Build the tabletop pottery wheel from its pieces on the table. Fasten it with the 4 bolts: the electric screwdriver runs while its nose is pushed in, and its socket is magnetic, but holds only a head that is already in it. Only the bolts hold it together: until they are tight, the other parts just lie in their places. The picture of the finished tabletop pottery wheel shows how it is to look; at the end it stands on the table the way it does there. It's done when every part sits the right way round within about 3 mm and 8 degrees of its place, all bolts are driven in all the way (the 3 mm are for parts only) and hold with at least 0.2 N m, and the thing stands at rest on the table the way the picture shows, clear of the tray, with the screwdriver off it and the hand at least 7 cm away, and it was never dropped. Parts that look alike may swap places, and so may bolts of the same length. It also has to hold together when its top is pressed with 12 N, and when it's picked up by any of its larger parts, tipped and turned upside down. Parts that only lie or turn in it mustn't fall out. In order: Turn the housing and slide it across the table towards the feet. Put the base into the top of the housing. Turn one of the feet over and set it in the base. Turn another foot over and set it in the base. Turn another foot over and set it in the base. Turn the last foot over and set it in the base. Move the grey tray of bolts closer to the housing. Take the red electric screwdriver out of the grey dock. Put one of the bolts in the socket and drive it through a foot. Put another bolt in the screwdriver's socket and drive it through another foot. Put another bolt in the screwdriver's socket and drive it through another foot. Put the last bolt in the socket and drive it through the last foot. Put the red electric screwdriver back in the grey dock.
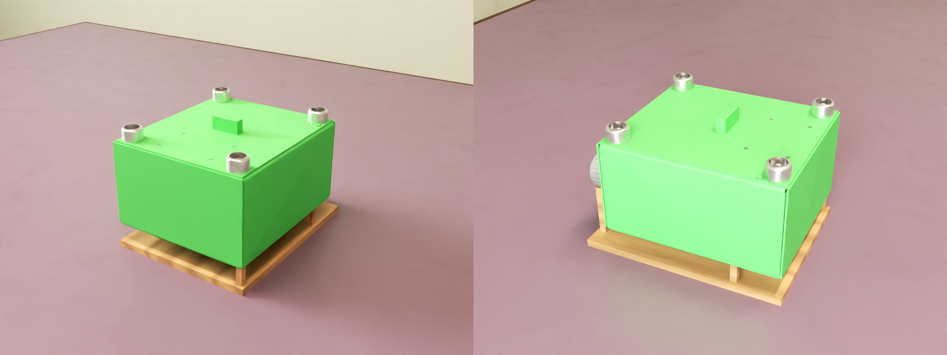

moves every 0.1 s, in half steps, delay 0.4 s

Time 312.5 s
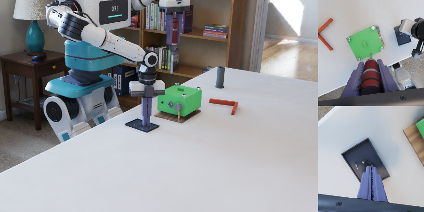C519 R488644619500600498598501521002e428546588 L517573661501600503426502433034e524510736

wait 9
R499500501500500500514
R499500501500500500509
R500500500
hold
hold
hold
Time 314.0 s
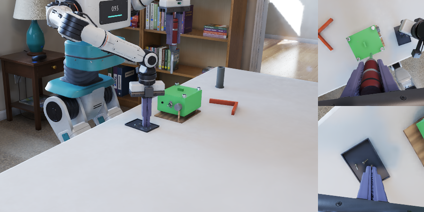C519 R488645619500600498598501521002e428546588 L517573661501600503426502433034e524510736

R500498500
R500492500
R501482499
R501472499
R499466499
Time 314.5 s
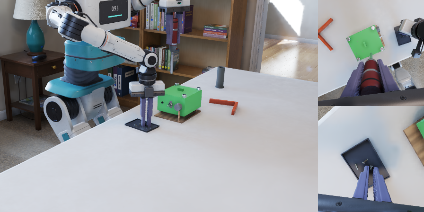C519 R488645619500600498598501521011e428546588 L517573661501600503426502433034e524510736

R497464500
R500466503
R501476501
R500486500
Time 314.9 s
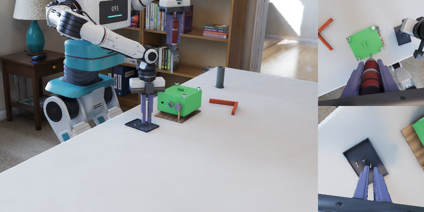C519 R488640619500600498598500521011e428545588 L517573661501600503426502433034e524510736

hold
hold
hold
hold
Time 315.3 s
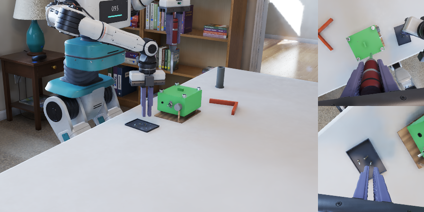C519 R488634619500600498598500521011e426542588 L517573661501600503426502433034e524510736

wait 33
R500502500500500500503
R500508500
R501516499
R500526497499502499497
R500530497499504499500
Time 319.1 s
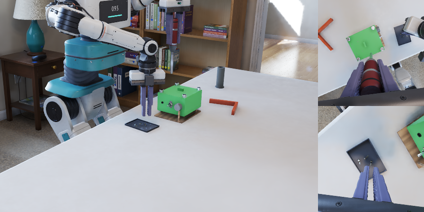C519 R488633619500600498598501521011e426541587 L517573661501600503426502433034e524510736

R500530497
R500526497e508506503
R500522500
R499518499
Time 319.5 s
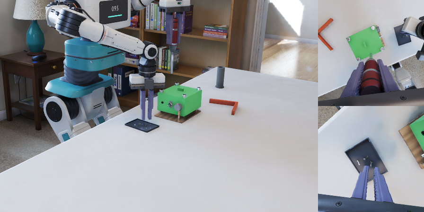C519 R488638618500600498598500520014e426543588 L517573661501600503426502433034e524510736

R499514499
R500508500500502500500
R500504500
R500502500
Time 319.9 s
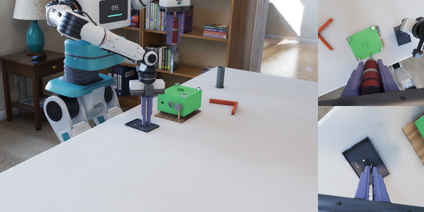C519 R488643618500600498598500519007e428545588 L517573661501600503426502433034e524510736

R499502499500500500493
hold
hold
hold
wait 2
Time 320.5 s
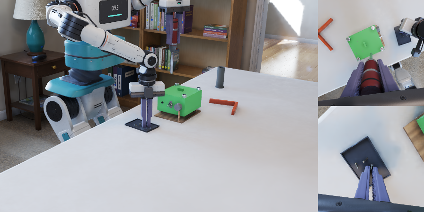C519 R488645618500600498598500518007e428546588 L517573661501600503426502433034e524510736

hold
hold
hold
hold
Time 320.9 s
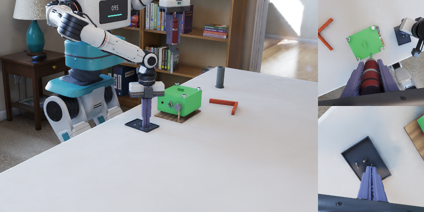C519 R488645618500600498598501518001e428546588 L516573661501600503426502433034e524510736

hold
hold
hold
hold
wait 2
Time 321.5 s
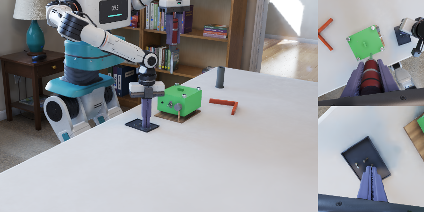C519 R488645618500600498598500518002e428546588 L516573661501600503426502433034e524510736

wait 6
R500498500
R500490500 L501496501
R500474503501500499500
R501460507503502497500 L501494501
R505452509507506493500
R508450514514514489500
R512448524525524479500
R518448536535532473500
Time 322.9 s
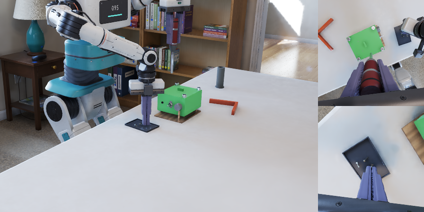C519 R488641618501600498598499518002e427545588 L517573661501600503426502433034e524510736

R520450544542534471500
R523452547547536471500
R524452546552536470500
R524450546554534473500
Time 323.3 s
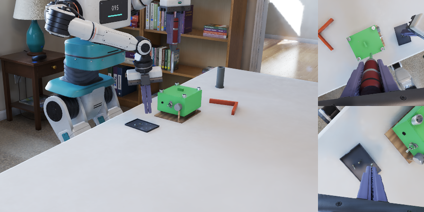C519 R490630622514598511599486503002e418542585 L517573661501600503426502433034e524509736

R523450547557532476500
R521454551561528477500
R520464553561524480500
R520474550558520483500
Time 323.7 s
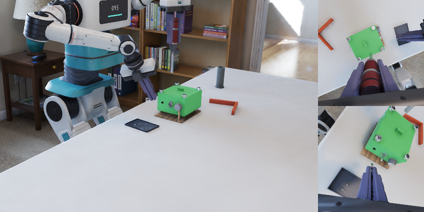C519 R496618634544580541588470463002e398548583 L517573661501600503426502433034e524510736

R520482550556518486500
R520490550554514487500
R520496550547510488500
R523500542536508491500
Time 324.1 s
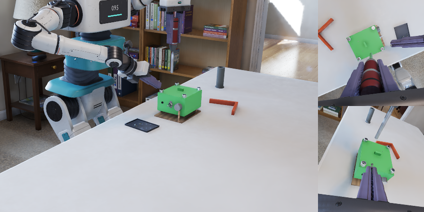C519 R501609645564549560575482436002e390557584 L517573661501600503426502433034e524510736

R525502535523504495500e518554516
R523504530511502497500
R521506522
R514504514
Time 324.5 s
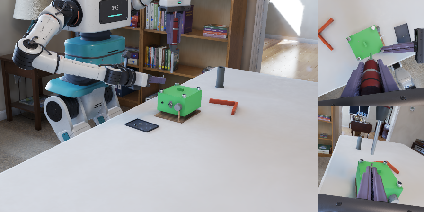C519 R505608654571523566568499427002e389570587 L517573661501600503426502433034e524509736

R510502510
hold
hold
hold
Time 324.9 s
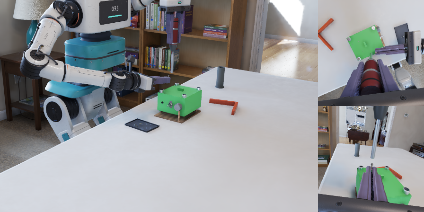C519 R510609660573517566567503426002e393579590 L517573661501600503426502433034e524510736

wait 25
L499498499
L497498497
L494498494
L492500494
L492500494
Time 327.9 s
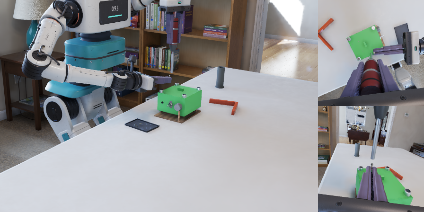C519 R511609661573517567567503426002e395580590 L517573661501600503426502433034e524510736

L493500493
L494500494
L496500496
L497500500
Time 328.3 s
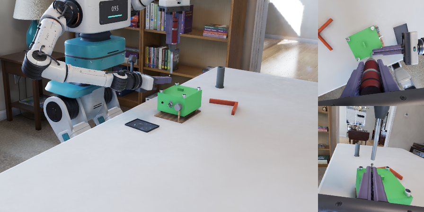C519 R511609661573517567567503426002e395580590 L516573660501600503426503433034e523510735

L499502501
L500502500
hold
L499500499
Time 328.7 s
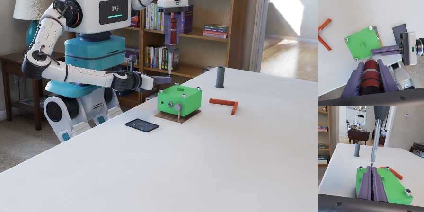C519 R511609661573517567567503426002e395580590 L515573659501600503426503433034e523510734

hold
L500502500
L500502500
hold
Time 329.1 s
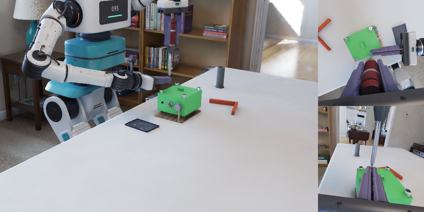C519 R511609661573517567567503426002e395580590 L515574659501600503426502433034e523510733

L500500500
hold
L501502501
L501502501
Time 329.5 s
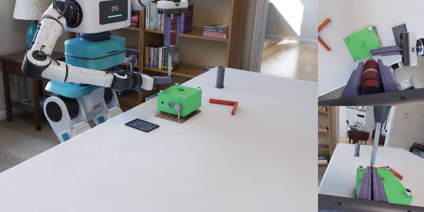C519 R511609661573517566567503426002e395580590 L514575659501600503426502433034e523511733

L501502501
L499504501
hold
R500494500 L499504501
L500506503
hold
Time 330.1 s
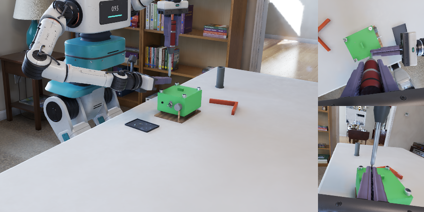C519 R511610661573518566567503426002e395579590 L514575659501600503426502433034e524511734

L500508500
L500508500
L500508500
L499508501
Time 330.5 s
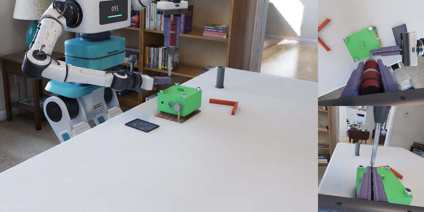C519 R511610661573518566567503426002e395579590 L514575659501600502426502433034e524511734

L499508501
L500508500
L500508500
L500508500
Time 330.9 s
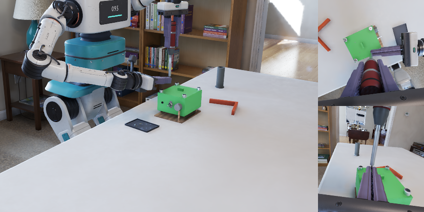C519 R511609661573518566567503426001e395579590 L515576659501600503426503433034e524511734

L501508501
hold
hold
L500504500
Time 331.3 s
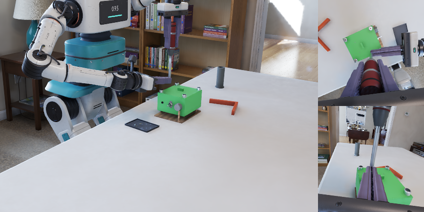C519 R511609661573518566567503426001e395579590 L515577659501600503426502433034e524512734

hold
L499502499
L499498499
L499496499
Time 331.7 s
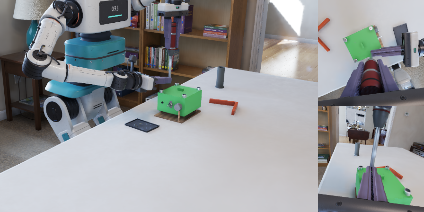C519 R511609661573518566567503426002e395579590 L515577659501600503426502433034e524512734

hold
L500498500
hold
hold
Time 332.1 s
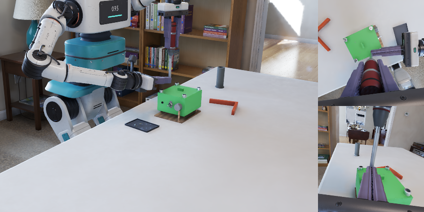C519 R511609661573517566567503426001e395579590 L515577659501600503426503433034e524512733

hold
hold
hold
hold
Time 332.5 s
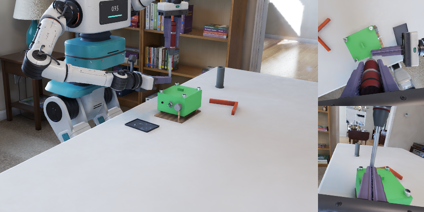C519 R511609661573517566567503426002e395579590 L515576659501600503426503433034e524512734

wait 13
R499500501500500500514
R499500501500500500512
hold
hold
hold
R497500494 L503500494
R492498488 L509502486
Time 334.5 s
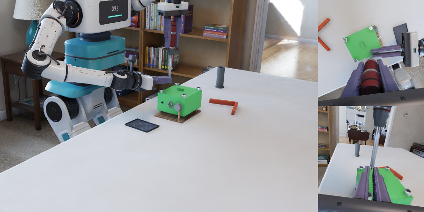C519 R511609661573517566567503426016e395579590 L515576659501600503426503433034e524512733

R483494483 L518506472
R474488478501500501500 L528510460e484510463
R470488471505502511500 L535516447
R468492470509504524500 L543518437
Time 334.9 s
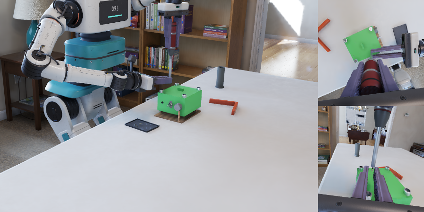C519 R510609660573517566567503426014e395579590 L515577658500600503426502433034e524512733

R472498471515508539500 L541518442
R479504473517512550500 L535512450
R484506474518516554495 L526506461
R486508477518520554500e514422486 L518504475
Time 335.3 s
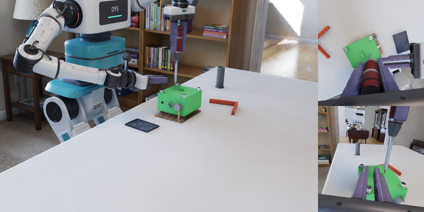C519 R504607654572522566565512425014e388571587 L523580646500600503426502433034e519517721

R486508477520522553500 L510502485
R486508477517524553504 L506500492
R484510477517526553500
R485514476517530556500e534414504
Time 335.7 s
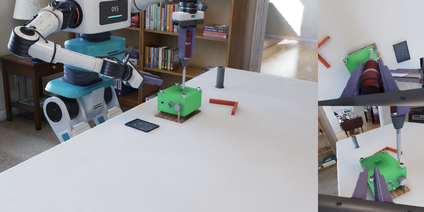C519 R500607649568538562548542423014e387560585 L529583638500600503426502433034e514522713

R484520477516536560500e546406508 Le497498500
R484522474514544561500e546414514
R482526478511546555500
R483530483510546551500
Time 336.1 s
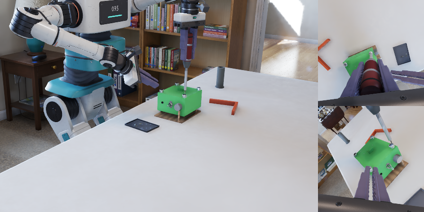C519 R498609644561555557511565425008e391544583 L530583637501600503426502433034e512523710

R486528483509548550500
R488528481506550550500
R488528481504556548500
R485530481502560548500e552484514
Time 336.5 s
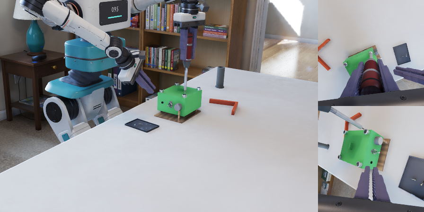C519 R495615638548576545454565440008e402525586 L530583637501600503426502433034e512523710

R485532481499564545500e548502507
R486532480493566542500e548516504
R485532478491566539500e547526503
R484530480489568535500e542538501
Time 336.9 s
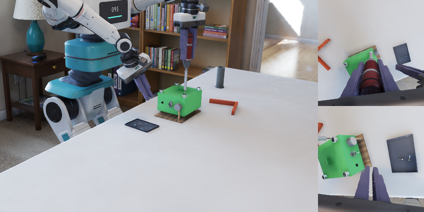C519 R493621634534588533418545465008e411519589 L530583637501600503426502433034e512523710

R486528483487562529500e538544500
R488524484487552524500e534544501
R492514488491538517500
R494508494493526510500
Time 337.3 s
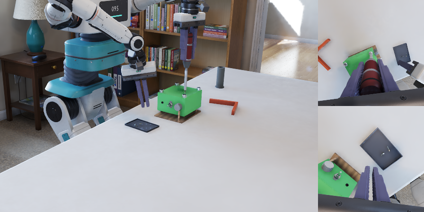C519 R489629629516597515402515510008e421522590 L530583637501600503426502433034e512523710

R496504496
R499502499499504501500
hold
hold
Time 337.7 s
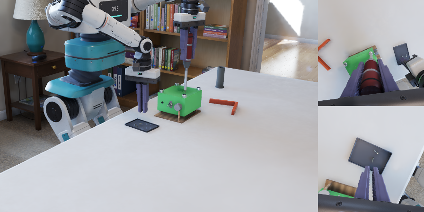C519 R487633626503600503411501545008e430530591 L530583637501600503426502433034e512523710

hold
hold
hold
hold
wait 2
